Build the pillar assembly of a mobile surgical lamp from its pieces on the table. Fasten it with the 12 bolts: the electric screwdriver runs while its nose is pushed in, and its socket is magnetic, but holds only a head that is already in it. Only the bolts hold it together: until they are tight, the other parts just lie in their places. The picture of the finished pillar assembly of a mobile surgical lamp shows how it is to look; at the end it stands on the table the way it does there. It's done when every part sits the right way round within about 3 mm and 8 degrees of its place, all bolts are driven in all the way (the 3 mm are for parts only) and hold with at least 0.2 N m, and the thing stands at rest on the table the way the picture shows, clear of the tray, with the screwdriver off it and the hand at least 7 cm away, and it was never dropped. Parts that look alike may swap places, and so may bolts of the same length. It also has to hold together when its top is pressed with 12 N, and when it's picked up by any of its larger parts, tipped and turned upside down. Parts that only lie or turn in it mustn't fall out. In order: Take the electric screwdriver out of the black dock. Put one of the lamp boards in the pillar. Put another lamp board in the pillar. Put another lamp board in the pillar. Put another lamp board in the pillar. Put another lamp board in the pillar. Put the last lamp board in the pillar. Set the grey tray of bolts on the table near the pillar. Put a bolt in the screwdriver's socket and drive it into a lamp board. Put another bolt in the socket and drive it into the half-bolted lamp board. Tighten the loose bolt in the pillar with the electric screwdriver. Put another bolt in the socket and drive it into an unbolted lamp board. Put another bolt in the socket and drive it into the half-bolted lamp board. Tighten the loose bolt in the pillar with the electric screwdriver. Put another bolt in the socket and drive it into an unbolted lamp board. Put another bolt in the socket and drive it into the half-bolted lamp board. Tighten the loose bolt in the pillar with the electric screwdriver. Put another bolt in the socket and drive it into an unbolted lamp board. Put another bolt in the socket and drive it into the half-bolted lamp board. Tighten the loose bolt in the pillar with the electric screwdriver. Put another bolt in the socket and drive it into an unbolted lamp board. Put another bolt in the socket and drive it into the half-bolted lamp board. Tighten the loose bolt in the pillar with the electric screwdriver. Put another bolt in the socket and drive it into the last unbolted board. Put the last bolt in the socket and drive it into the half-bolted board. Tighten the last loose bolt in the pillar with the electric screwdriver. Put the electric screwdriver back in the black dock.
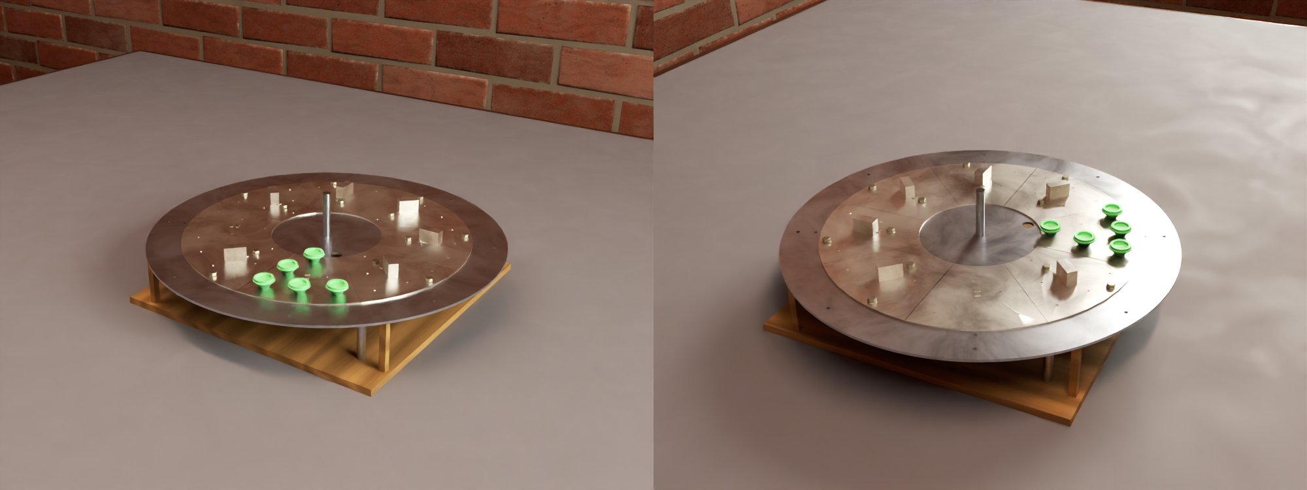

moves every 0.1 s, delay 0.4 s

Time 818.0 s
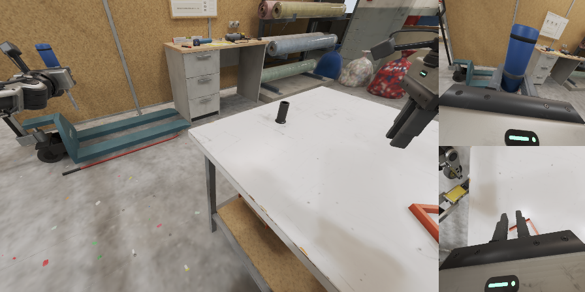C538 R581550312500600499543501590018e623525262 L372541401468501595595500532033e390527277 E496538

L502499501 B500500414
L502499500 B500500415
L500499499 B500500417
R499500501 L498499498 B500500418
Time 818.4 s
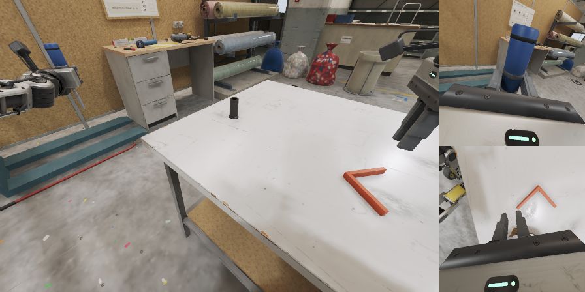C538 R583550311500600500545501590018e624526260 L375540403469500595595500531033e392527279 E496538

R498500501 L496499496 B500500420
R497500502 L495499495500499500500 B500500423
R496500503500499500500 L492499494 B500500427
R495500504500498500500 L490499493500499500500 B500500432
